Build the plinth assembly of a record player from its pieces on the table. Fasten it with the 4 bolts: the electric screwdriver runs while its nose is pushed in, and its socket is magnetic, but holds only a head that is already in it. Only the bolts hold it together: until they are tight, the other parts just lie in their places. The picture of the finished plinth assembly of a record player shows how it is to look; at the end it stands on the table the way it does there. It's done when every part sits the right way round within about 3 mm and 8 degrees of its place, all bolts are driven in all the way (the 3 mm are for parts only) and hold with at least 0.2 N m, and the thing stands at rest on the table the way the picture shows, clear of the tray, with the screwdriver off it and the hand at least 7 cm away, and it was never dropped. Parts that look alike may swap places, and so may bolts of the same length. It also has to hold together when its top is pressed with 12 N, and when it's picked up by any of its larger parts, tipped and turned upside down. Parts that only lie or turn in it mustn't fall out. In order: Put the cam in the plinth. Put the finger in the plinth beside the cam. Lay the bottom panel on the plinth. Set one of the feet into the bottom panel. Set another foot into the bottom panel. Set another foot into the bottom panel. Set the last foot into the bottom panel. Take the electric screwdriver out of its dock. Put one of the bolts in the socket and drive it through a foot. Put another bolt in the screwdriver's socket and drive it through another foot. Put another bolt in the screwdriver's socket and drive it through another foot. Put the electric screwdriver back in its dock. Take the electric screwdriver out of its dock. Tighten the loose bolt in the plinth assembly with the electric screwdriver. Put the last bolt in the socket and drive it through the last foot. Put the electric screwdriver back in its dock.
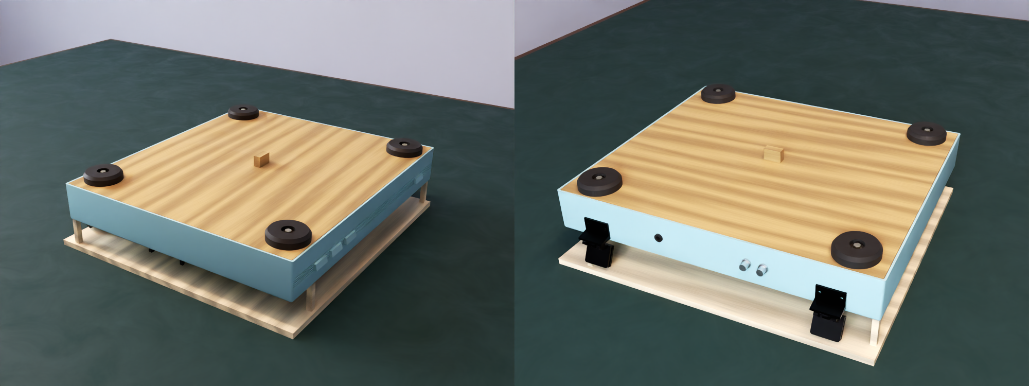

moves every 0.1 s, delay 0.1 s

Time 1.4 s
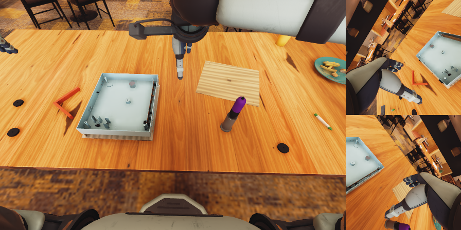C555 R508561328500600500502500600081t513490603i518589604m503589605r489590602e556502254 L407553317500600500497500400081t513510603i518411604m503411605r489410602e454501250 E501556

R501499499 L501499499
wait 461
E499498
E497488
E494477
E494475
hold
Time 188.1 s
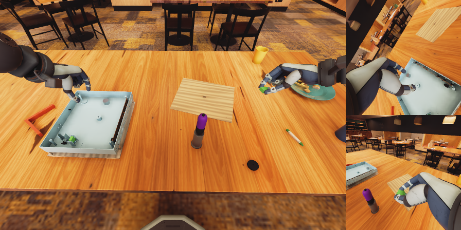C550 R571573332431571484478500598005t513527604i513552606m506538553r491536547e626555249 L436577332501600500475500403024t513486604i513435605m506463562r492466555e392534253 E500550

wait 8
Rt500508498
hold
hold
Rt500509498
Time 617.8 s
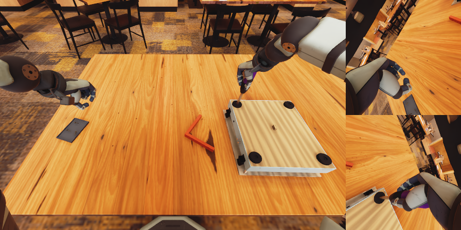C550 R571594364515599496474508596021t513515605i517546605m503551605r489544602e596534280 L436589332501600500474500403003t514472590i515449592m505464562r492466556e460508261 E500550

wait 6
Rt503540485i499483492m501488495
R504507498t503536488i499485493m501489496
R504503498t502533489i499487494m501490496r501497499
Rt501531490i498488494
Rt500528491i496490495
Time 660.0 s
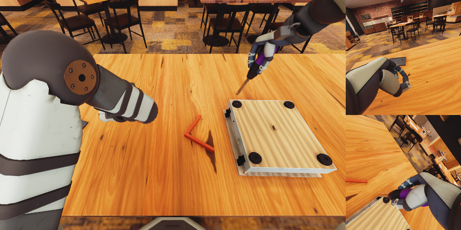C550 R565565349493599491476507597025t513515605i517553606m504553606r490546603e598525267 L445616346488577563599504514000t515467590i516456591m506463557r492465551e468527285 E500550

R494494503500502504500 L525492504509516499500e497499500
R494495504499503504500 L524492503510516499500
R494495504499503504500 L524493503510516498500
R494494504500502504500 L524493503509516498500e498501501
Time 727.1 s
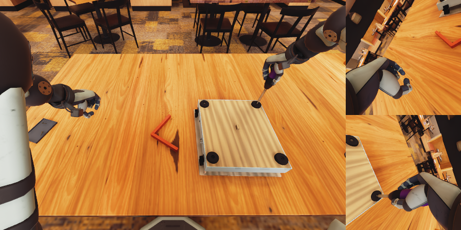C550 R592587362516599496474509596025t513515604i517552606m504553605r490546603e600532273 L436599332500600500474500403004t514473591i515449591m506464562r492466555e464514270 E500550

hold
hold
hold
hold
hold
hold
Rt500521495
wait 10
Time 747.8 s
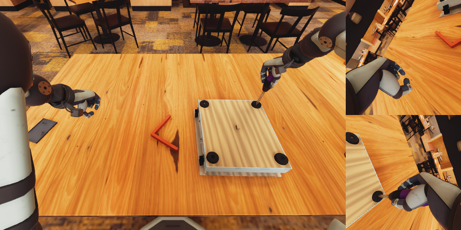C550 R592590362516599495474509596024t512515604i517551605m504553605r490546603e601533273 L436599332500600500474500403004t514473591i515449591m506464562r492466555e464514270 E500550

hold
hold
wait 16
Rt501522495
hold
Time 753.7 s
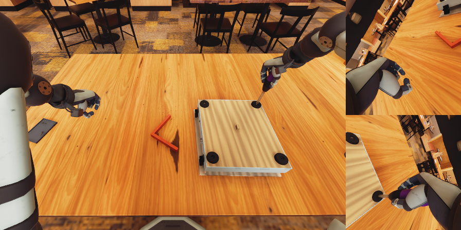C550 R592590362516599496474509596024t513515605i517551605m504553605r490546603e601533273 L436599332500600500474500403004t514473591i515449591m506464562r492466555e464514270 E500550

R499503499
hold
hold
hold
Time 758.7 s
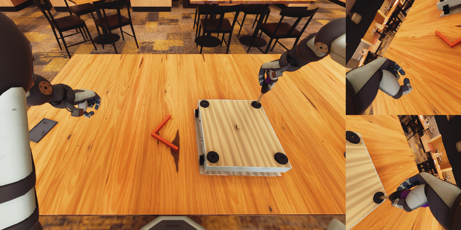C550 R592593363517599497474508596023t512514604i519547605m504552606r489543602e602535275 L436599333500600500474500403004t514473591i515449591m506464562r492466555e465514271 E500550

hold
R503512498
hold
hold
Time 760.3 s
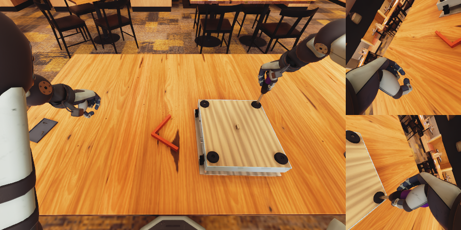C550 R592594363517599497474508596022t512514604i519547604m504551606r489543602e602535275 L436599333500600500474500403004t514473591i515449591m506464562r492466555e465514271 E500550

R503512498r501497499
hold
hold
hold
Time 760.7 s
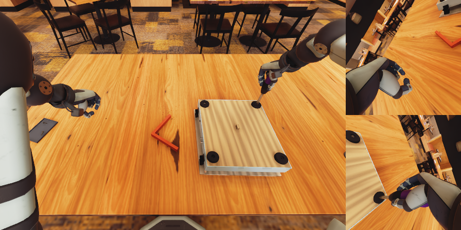C550 R592594363517599497474508596022t512514604i519547604m504551606r490543602e603535275 L436599333500600500474500403004t514473591i515449591m506464562r492466555e465514271 E500550

R502512498
hold
Rr501495498
R504512499r501493497
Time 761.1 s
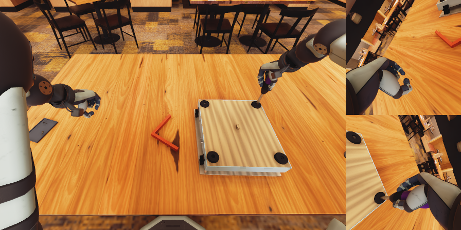C550 R591594363516599496473508596022t506513604i519543604m504552605r489546603e603535275 L436599333500600500474500403004t514473591i515449591m506464562r492466555e465514271 E500550

Rr501493497
Rt510542484
hold
hold
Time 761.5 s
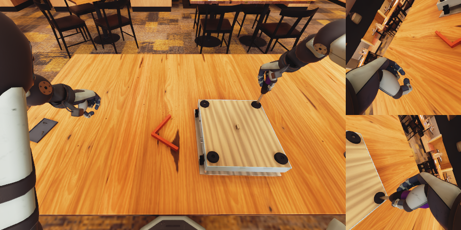C550 R591594363516599496473508596022t510513604i519544604m504551605r489544602e603535275 L436599333500600500474500403004t514473591i515449591m506464562r492466555e465514271 E500550

Rt506542484
hold
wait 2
Rt506540485i498486493m500488495
R504508498t505536488i498488494m500489495r501496498
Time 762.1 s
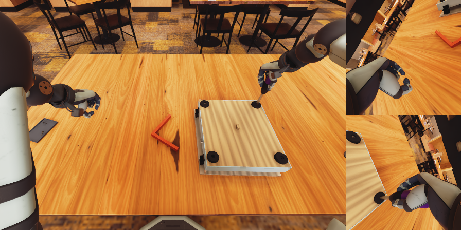C550 R591594363516599496474508596022t511514604i519545604m504551605r489544602e603535275 L436599333500600500474500403004t514473591i515449591m506464562r492466555e465514271 E500550

R504504499t504533490i499489495m500490496
R504503499t503530491i500489495m500491496
Rt502529492r500497499
R502504497500500500500t501527493i498490496
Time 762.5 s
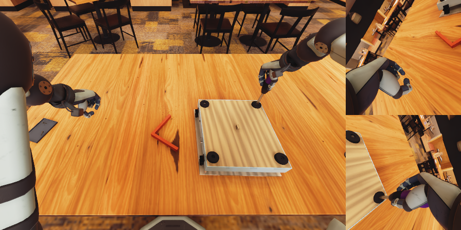C550 R592593363516599496474508596022t513514604i519546604m503551606r490544602e602535274 L436599333500600500474500403004t514473591i515449591m506464562r492466555e465514271 E500550

hold
Rt500525494m501491497r501498499
hold
Rt499525494
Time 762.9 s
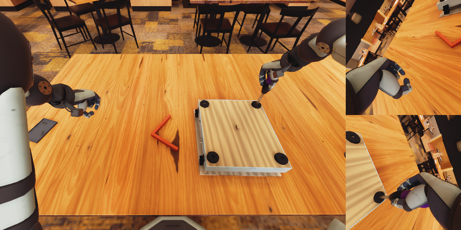C550 R592593362516599496473508596023t513514604i518547605m502552606r489544602e602535274 L436599332500600500474500403004t514473591i515449591m506464562r492466555e465514271 E500550

hold
hold
Rt499524494
hold
hold
Rt498524494
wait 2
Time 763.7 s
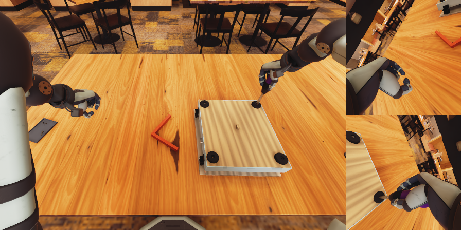C550 R592593362516599496473508596023t513514605i518547605m503552606r490544602e603535274 L436599332500600500474500403004t514473591i515449591m506464562r492466555e465514271 E500550

hold
R502505499i499490496m501491496
hold
Rt498524494
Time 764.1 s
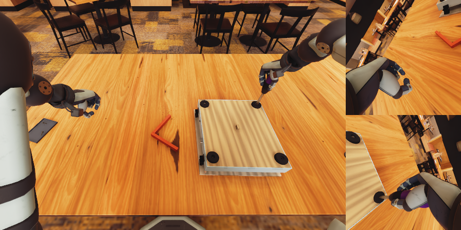C550 R592593362515599496474508596023t512514605i518547605m503552606r490544603e603535274 L436599332500600500474500403004t514473591i515449591m506464562r492466555e465514271 E500550

hold
Rr500497498
hold
hold
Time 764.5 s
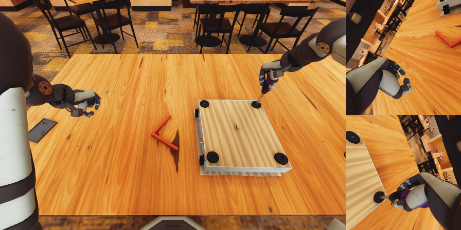C550 R592593363515599496474508596023t512514605i519547605m503552606r489544602e603535274 L436599332500600500474500403004t514473591i515449591m506464562r492466555e465514271 E500550

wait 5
Rt498524494
hold
hold
Rt498515497i499494497m501494498r501498499
Rt500503500i500499500m500499500r500499500
Rt500499500i500501500m500501500r500501500
R501506498
Ri500501500m500501500r500502500
R501505498t500500499i500501500m500501500r500502500
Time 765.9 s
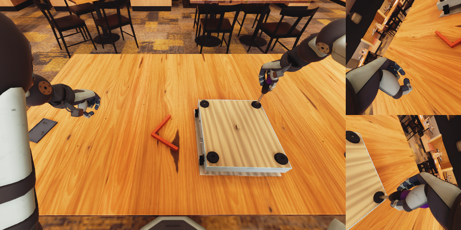C550 R592594363516599496474508596027t512511605i519548605m503553606r489545602e602535274 L436599332500600500474500403004t514473591i515449591m506464562r492466555e465514271 E500550

Rt500497499i500504500m500505500r500505500
Rt500496499i500513500m500510499r500508500
Rt500495500i499520500m500512500r500516500
Rt500495500i499516500m500510499r500514500
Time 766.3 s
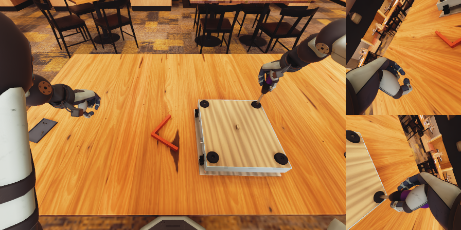C550 R592594363516599496474508596033t512509604i519553605m503558606r489550602e602535274 L436599332500600500474500403004t514473591i515449591m506464562r492466555e465514271 E500550

Ri499508500m500506500
Rt500499501r500508500
R501503498
R501499498t500501501
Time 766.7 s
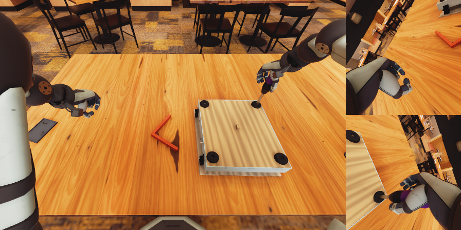C550 R592594363516599496474508596050t512505604i518568605m503567605r489564602e602535274 L436599332500600500474500403004t514473591i515449591m506464562r492466555e465514271 E500550

R500495499t500502500
R500492499t500502500
R499490498t500502500
R499492498t500502500
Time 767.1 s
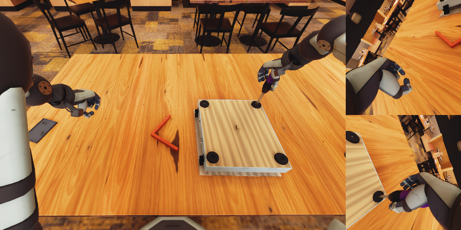C550 R592592362516599496474509596049t513506605i518568605m503568605r489568602e601534273 L436599332500600500474500403004t514473591i515449591m506464562r492466555e464514270 E500550

hold
Rt500502500
Rt500503500
Rt500503500
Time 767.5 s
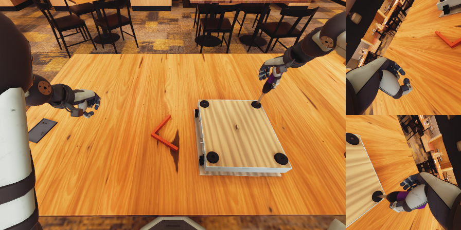C550 R592590362516599496474508596047t513508605i518568605m503568605r489568602e601533273 L436599332500600500474500403004t514473591i515449591m506464562r492466555e465514270 E500550

hold
hold
hold
hold
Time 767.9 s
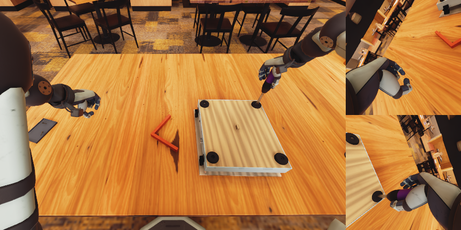C550 R592590362516599496474509596045t513510605i518568605m503568605r489568602e601533273 L436599332500600500474500403004t514473591i515449591m506464562r492466555e465514270 E500550

hold
hold
hold
hold
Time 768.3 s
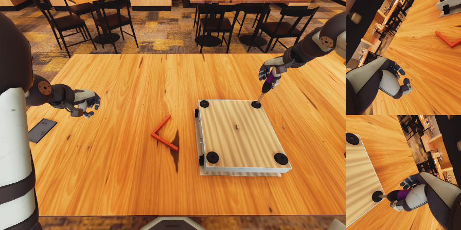C550 R592590362516599496474509596044t513511605i518568605m503568605r489568602e601533273 L436599332500600500474500403004t514473591i515449591m506464562r492466555e465514270 E500550

hold
hold
hold
hold
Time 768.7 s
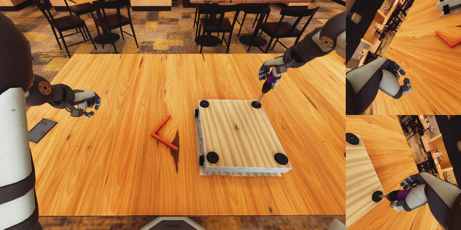C550 R592590362516599496474509596044t513511605i518568605m503568605r489568602e601533273 L436599332500600500474500403004t514473591i515449591m506464562r492466555e465514270 E500550

hold
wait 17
R501502497501500498500
R502505496501500497500
R502507497
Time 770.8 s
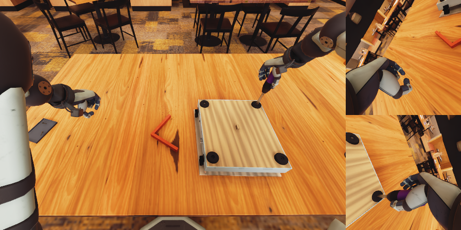C550 R592590362517598496474508596044t513511605i518568605m503568605r489568602e601533273 L436599332500600500474500403004t514473591i515449591m506464562r492466555e465514270 E500550

R500506499
R499504499
hold
hold
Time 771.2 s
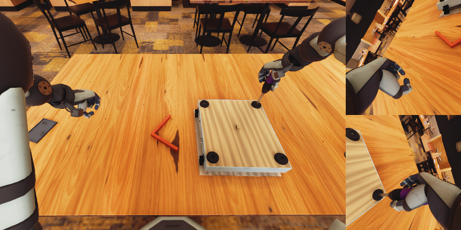C550 R593592362519598497474508596044t513511605i518568605m503568605r489568602e602534273 L436599332500600500474500403004t514473591i515449591m506464562r492466555e465514270 E500550

Rt500502500i500498500m500498500r500498500
Rt500505500i500495500m500495500r500495500
Rm500495500
Rt500505500i500495500m500495500r500495500
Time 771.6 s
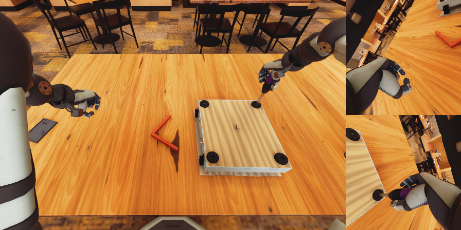C550 R593592362519598497474508596039t513513605i518565605m503565605r489565602e602534273 L436599332500600500474500403004t514473591i515449591m506464562r492466555e465514270 E500550

Rt500505500i500496500m500495500r500495500
Rt500500499i500496500m500495500r500495500
Ri500496500m500495500r500495500
Rt500499500i500496500m500495500r500495500
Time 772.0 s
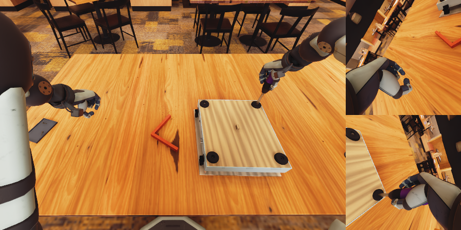C550 R593592362519598497474508596032t513515605i518560605m503559605r489559602e602534273 L436599332500600500474500403004t514473591i515449591m506464562r492466555e465514270 E500550

R500502499i500496500m500495500r500495500
Ri500496500m500497500r500495500
Ri500496501m500500499r500495500
Ri500496500r500495500
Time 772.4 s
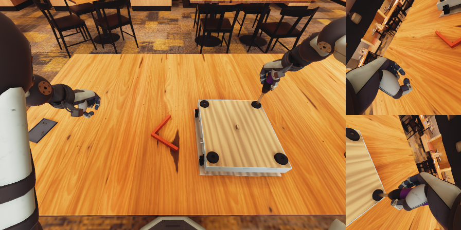C550 R593592362519598497474508596029t513514605i518555605m503556606r489553602e602534273 L436599332500600500474500403004t514473591i515449591m506464562r492466555e465514270 E500550

Rt500507499i500499499m500497499r500497500
Rt501515497i499495498m500495499
Rt501522495i499491497m500493499
Rt501522495i499490497m500493498
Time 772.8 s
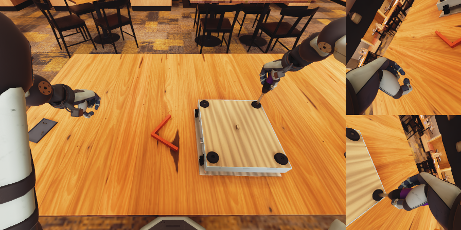C550 R593592362519598497474508596026t513516604i518554605m503555605r489549602e602534273 L436599332500600500474500403004t514473591i515449591m506464562r492466555e465514270 E500550

Rt501522495i500489497m501492498r500499500
Rm501492497
hold
Ri499489496
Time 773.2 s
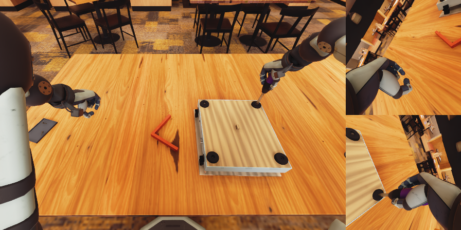C550 R593592362519598497474508596025t513516605i518554605m503555606r489549602e602534273 L436599332500600500474500403004t514473591i515449591m506464562r492466555e465514270 E500550

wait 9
Rt500522494
hold
hold
Rm500492497
hold
hold
hold
hold
R500499499
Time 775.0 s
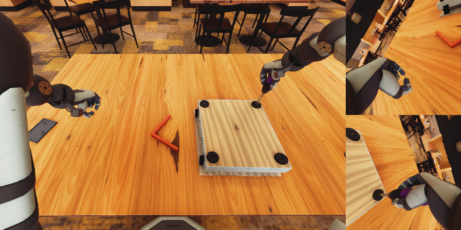C550 R593592362518598497474508596025t513517605i518554605m503555605r489548602e602534273 L436599332500600500474500403004t514473591i515449591m506464562r492466555e465514270 E500550

R500495498
R500489498
R499485498t500521495m501491497
R498487498
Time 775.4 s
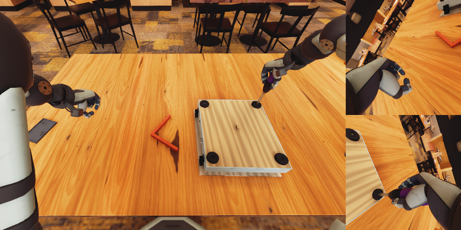C550 R593590361518598496474509596025t513517605i518554605m503555606r489548602e601533272 L436599332500600499474499403004t514473591i515449591m506464562r492466555e464514270 E500550

R498493498
hold
hold
Ri500489497
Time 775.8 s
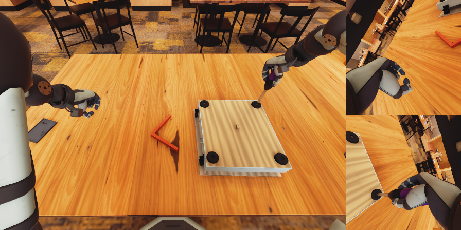C550 R593588361518598496474508596025t513517605i518554605m503555606r489548602e601532272 L436599332500600500474500403004t514473591i515449591m506464562r492466555e465514270 E500550

Rt500521494
Rm500491496
hold
hold
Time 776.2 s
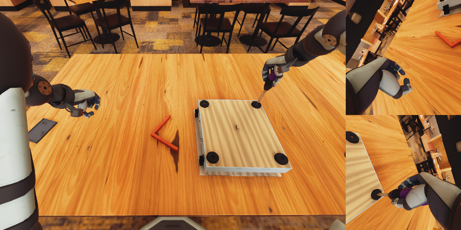C550 R593588361519598496474508596025t513517605i518554605m503555606r489548602e601532272 L436599332500600500474500403004t514473591i515449591m506464562r492466555e464514270 E500550

Rm501491496
hold
hold
hold
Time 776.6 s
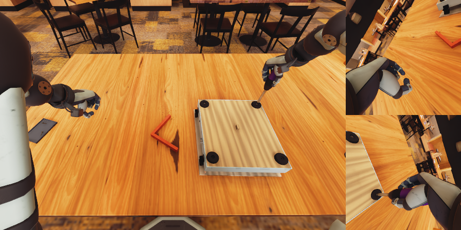C550 R593588361518598496474508596025t513517605i519554605m503555605r489548602e601532272 L436599332500600500474500403004t514473591i515449591m506464562r492466555e464514270 E500550

R499494498
R499488499
R498478499
R496470497
R489471488500499500500
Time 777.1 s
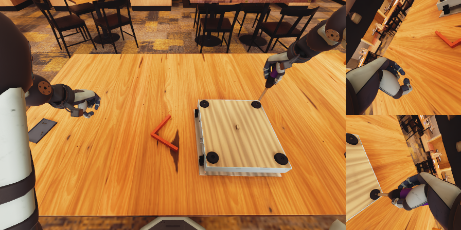C550 R593584361518598496474509596025t513517605i519554605m503555605r489548602e599530272 L436599332500600500474500403004t514473591i515449591m506464562r492466555e464514270 E500550

R480480476500497500500
R473487469500496500500
R471490466499496500500e509495482
R472491469499497500500
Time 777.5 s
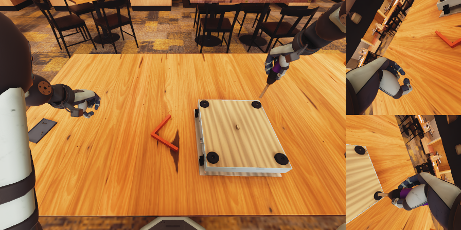C550 R586575353519598497470508595025t513517605i519554605m503555605r489548602e600525265 L436599332500600500474500403004t514473591i515449591m506464562r492466555e465514270 E500550

R475492474499497500500
R480494480
R486495486500499501500
R493496492500499501500
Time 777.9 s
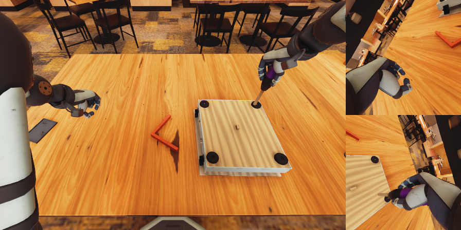C550 R576573343519598497467509594025t513517605i519554605m503555605r489548602e602524260 L436600332500600500474500403004t514473591i515449591m506464562r492466555e465514270 E500550

R497498496m501490496
hold
hold
hold
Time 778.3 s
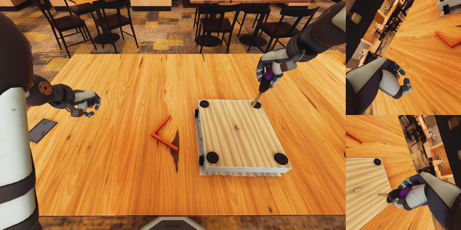C550 R574573341518598497466509594025t513517605i519554605m503555605r489548602e602524258 L436600332500600500474500403004t514473591i515449591m506464562r492466555e464514270 E500550

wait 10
Rt500521495
hold
hold
hold
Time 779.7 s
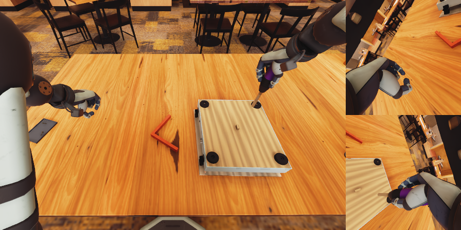C550 R574573341518598497466509594025t513516605i519554605m503555605r489548602e603524258 L436600332500600500474500403004t514473591i515449591m506464562r492466555e464514270 E500550

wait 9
Rt501521494
hold
hold
Ri498489496
Rt501521495
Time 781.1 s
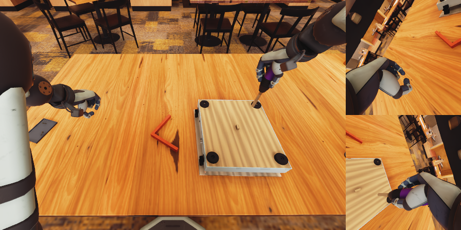C550 R574573341518598497466509594025t513517605i519554605m503555605r489548602e603524258 L436600332500600500474500403004t514473591i515449591m506464562r492466555e464514270 E500550

hold
hold
Ri500490497
hold
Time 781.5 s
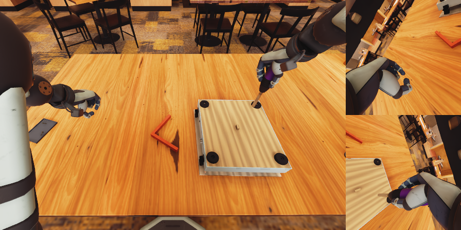C550 R574573341518598497466509594025t513516605i517554605m503555605r489548602e603524258 L436600332500600500474500403004t514473591i515449591m506464562r492466555e464514270 E500550

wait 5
Rm501490495
hold
hold
Rm500490496
hold
